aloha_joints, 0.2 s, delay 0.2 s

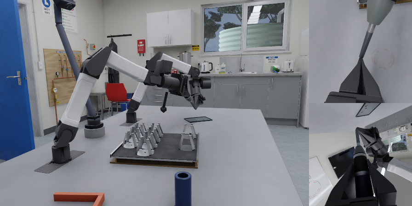R joints 50 26 91 -14 76 3, 419 191 189, 43 88 -21, -88 46 11, 33. L joints -19 26 88 64 54 65, 455 293 106, 21 -55 -80, -96 3 -27, 0. Camera 672 -941 344, -34 93 -16, 94 34 -3
[-0.327, 0.462, 1.540, 1.113, 0.936, 1.138, 0.00, 0.868, 0.462, 1.581, -0.253, 1.326, 0.058, 0.44]

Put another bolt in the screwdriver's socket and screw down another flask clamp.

[-0.325, 0.466, 1.531, 1.133, 0.948, 1.129, 0.00, 0.867, 0.462, 1.583, -0.253, 1.315, 0.050, 0.31]
